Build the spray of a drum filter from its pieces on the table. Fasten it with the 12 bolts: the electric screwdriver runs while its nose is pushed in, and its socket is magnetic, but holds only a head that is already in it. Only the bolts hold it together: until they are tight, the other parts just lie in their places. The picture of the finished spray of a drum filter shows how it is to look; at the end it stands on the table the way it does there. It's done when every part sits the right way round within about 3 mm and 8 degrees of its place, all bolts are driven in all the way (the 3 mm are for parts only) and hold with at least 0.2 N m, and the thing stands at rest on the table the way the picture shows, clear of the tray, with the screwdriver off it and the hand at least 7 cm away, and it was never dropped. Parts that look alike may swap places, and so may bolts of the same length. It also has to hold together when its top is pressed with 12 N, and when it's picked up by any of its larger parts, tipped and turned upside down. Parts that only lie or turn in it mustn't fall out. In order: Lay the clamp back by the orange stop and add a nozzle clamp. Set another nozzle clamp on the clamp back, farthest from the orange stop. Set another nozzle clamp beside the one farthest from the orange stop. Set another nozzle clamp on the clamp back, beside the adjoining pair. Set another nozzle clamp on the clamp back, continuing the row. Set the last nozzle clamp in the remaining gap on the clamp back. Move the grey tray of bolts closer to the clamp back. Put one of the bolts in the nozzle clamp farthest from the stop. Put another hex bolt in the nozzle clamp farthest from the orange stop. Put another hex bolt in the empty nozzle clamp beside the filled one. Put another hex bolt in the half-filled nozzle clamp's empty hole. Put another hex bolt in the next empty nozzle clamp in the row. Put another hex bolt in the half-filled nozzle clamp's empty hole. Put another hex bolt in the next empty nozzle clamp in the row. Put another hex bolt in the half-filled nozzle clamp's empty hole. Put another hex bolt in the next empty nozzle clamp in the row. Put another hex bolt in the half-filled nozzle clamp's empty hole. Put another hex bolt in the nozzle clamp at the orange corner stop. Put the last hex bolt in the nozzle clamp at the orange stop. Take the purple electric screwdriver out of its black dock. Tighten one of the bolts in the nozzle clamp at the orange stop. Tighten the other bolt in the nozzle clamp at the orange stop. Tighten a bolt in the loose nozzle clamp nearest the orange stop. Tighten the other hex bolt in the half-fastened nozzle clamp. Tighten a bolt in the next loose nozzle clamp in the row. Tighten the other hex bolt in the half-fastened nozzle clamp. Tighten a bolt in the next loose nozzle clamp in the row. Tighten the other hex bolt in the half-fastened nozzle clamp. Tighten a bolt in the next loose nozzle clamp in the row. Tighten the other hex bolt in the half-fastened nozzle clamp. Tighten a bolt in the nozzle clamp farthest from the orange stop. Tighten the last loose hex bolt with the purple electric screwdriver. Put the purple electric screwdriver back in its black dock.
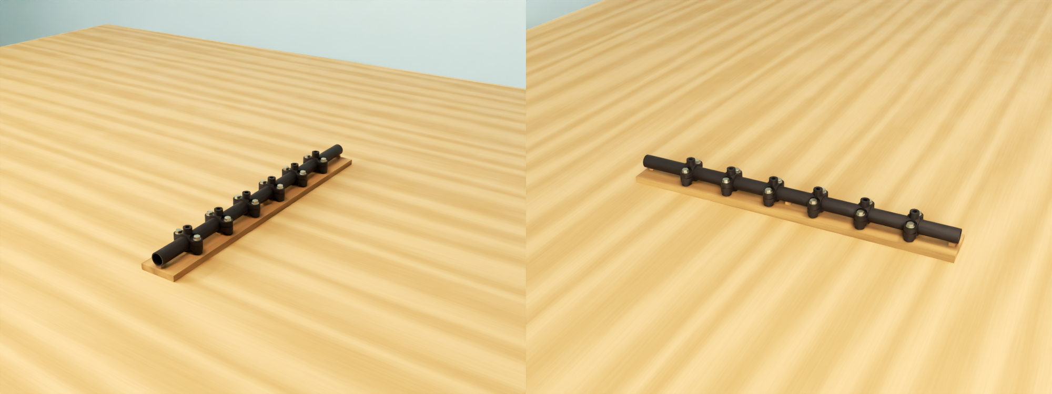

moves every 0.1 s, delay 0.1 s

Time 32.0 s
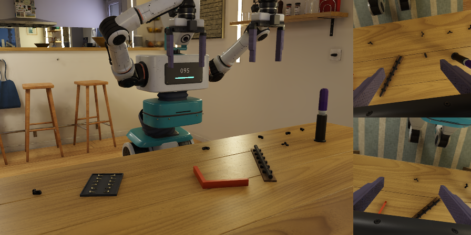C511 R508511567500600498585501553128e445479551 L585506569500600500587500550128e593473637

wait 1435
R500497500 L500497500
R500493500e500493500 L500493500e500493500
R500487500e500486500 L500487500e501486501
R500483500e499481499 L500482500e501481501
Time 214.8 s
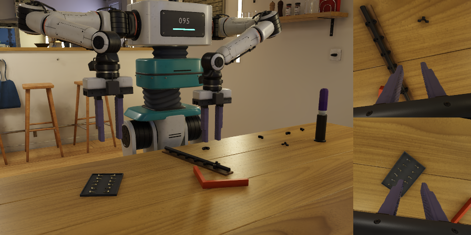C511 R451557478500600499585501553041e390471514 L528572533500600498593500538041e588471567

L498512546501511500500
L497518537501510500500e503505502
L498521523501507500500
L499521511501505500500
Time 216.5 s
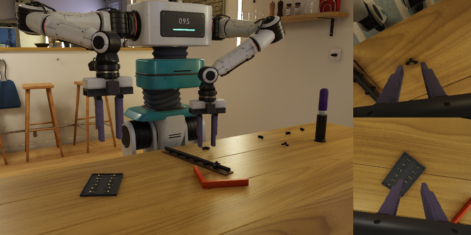C511 R451557478500600499585501553041e390471514 L527585550500600499598500522041e589477568

L500508500
L501508500500501500500
L500505500
L500503501
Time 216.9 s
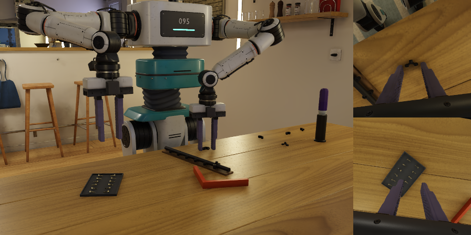C511 R451557478500600499585501553041e390471514 L527588550500600500598500521041e588479568

L500501500
L500500500
hold
L500500500500500500460
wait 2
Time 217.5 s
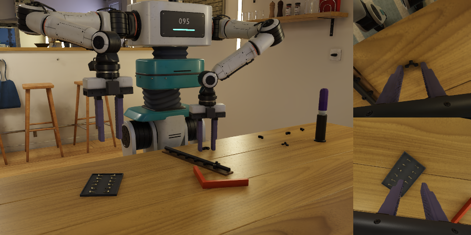C511 R451557478500600499585501553041e390471514 L527588550500600500598500521031e588479568

hold
hold
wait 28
R502500501500499499475 L500497500
R505499503500498498500 L500492500
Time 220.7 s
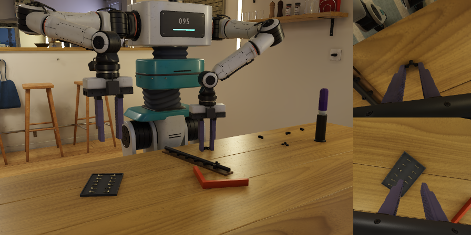C511 R451557478501600499585500553041e390471514 L527587550500600499598500521029e588479568

R512499506499496497500 L500486499501498502500
R520498510499493494500 L501481497501494504500
R528497513499490492500 L503478495501490506500
R532496515499489491500 L504481492502487508500
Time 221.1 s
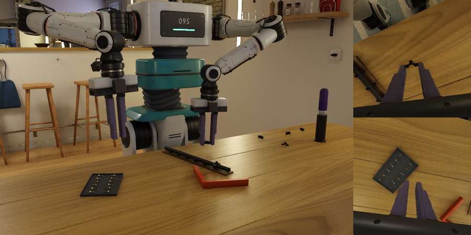C511 R461557482510599498577494563016e390472514 L528579548493600501594506532029e593475571

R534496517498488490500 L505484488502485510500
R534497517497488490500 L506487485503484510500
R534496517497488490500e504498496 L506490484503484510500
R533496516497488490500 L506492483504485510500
